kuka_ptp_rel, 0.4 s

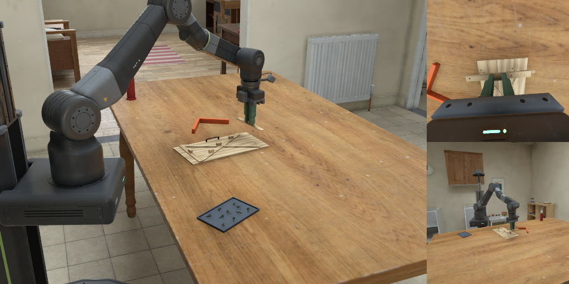R joints -43 61 54 0 65 14, 585 407 841, 2 1 -100, 49 -87 0, 17. Torso joints 432. Base. Camera 396 -1154 1420, 3 92 -39, 100 -3 0

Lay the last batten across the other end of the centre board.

PTP_REL {A1 0.99, A2 1.90, A3 0.78, A4 0.17, A5 -2.64, A6 0.24}
GRIP(10.4)
